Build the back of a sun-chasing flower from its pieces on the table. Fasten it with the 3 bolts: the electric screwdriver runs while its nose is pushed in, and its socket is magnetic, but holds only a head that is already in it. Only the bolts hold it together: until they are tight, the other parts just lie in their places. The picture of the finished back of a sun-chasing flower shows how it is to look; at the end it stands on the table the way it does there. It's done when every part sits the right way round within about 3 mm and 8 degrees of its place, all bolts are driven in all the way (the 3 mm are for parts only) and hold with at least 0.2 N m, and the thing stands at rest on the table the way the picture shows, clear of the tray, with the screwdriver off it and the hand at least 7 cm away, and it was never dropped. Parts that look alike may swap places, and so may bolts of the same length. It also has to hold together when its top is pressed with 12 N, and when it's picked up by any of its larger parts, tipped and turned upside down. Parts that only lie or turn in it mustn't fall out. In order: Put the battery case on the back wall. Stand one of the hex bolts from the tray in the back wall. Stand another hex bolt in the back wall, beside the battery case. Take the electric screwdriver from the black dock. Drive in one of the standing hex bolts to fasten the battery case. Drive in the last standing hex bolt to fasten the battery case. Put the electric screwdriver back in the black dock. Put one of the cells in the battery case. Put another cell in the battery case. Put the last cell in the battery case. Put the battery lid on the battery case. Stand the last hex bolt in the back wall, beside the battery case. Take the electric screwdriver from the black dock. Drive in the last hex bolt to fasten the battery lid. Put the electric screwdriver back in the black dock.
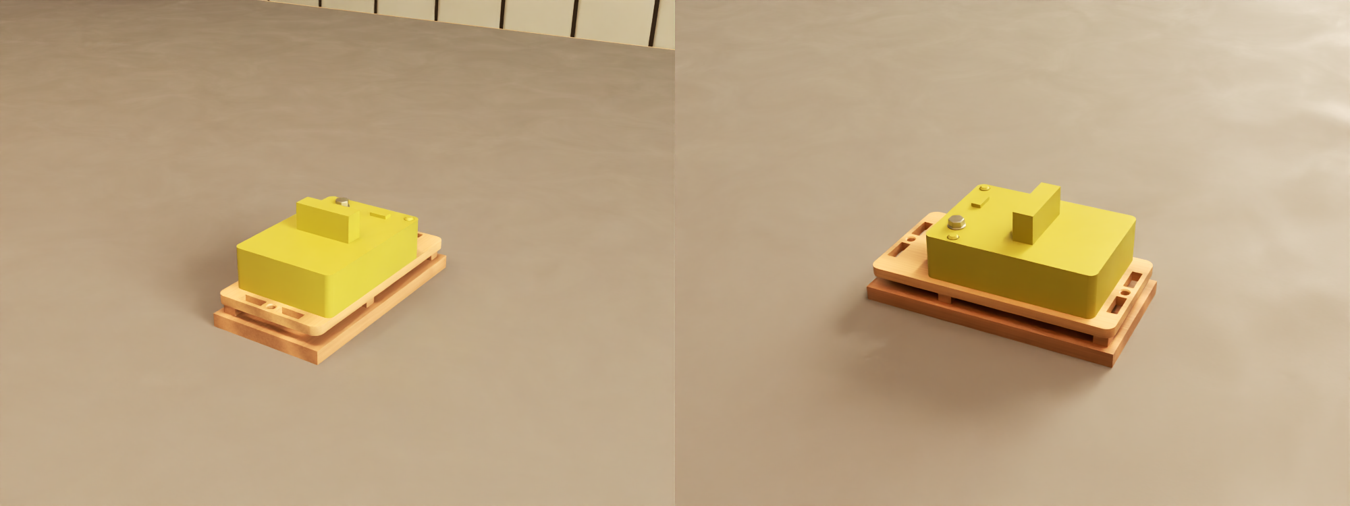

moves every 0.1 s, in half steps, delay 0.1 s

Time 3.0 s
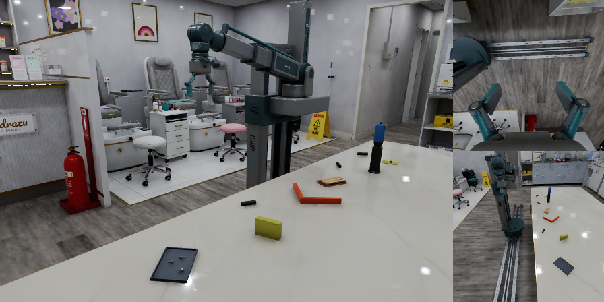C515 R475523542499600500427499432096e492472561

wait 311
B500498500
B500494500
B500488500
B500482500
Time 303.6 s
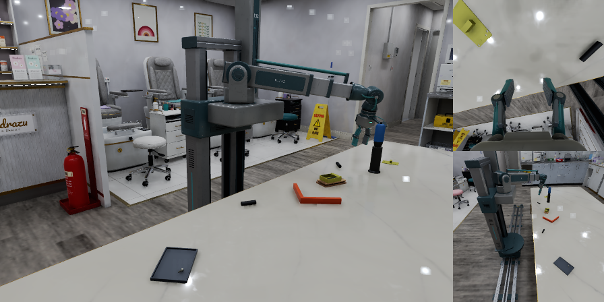C515 R661581594493598516409500459055e640522588

B500569500
B500566500
B500563500
B500558500
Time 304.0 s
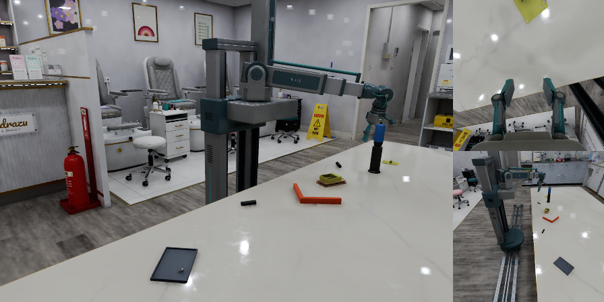C515 R682581614493598516409500459055e662522609

B500554500
B500549501
B500544501
B500538500
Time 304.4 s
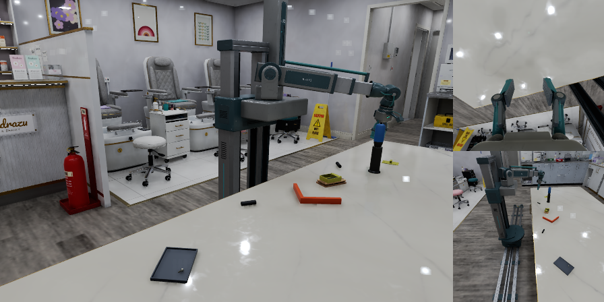C515 R700581631493598516409500459055e679522625

B500532500
B500525500
B500518500
B500512500
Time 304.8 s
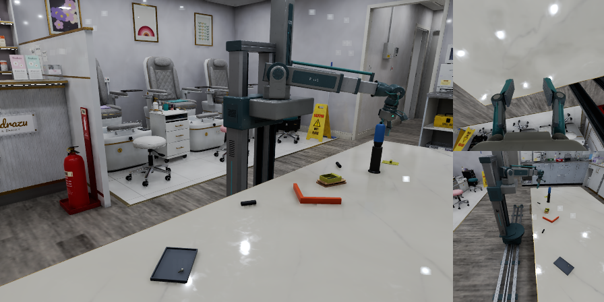C515 R710581641493598516409500458055e689522635

hold
hold
hold
hold
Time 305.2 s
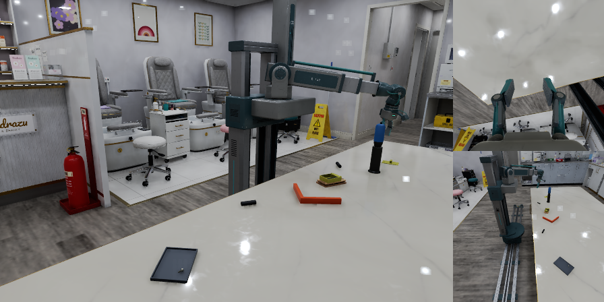C515 R712581643493598516409500458055e691522637

hold
hold
hold
hold
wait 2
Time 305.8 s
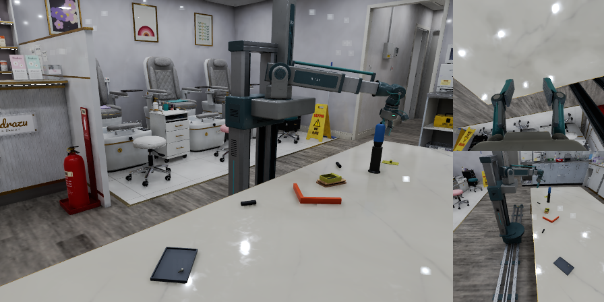C515 R712581643493598516409500458055e691522637

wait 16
R500498500
R500492500
R498484499
R495468496
R489452491500500500507
R477442477
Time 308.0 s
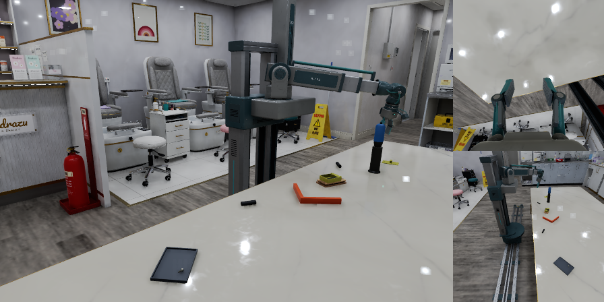C515 R712578642493598516409500458055e691518636

R464440459498500499500
R447444435496500499500
R431450417
R421454404496500499500
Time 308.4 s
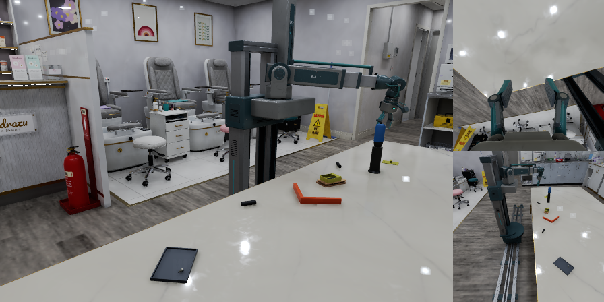C515 R706569636494599515409500458062e683510630

R415458399494500498500
R414458396
R411460396494498498500
R411462396494498498500
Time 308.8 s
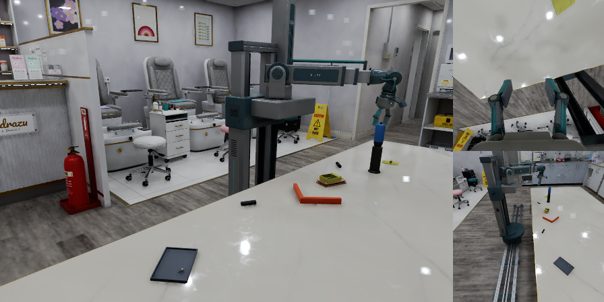C515 R693562620495599513409501458062e670505619

R411464396
R410466395494500498500
R410464395494500498500
R410462395493500499500
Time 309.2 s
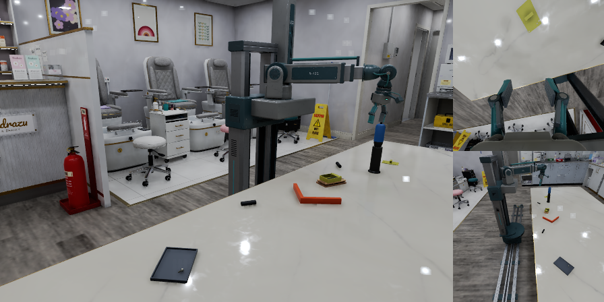C515 R679556603496599511409501458062e657500607

R411462396493500499500
R413462395
R411462393494500498500
R410462392
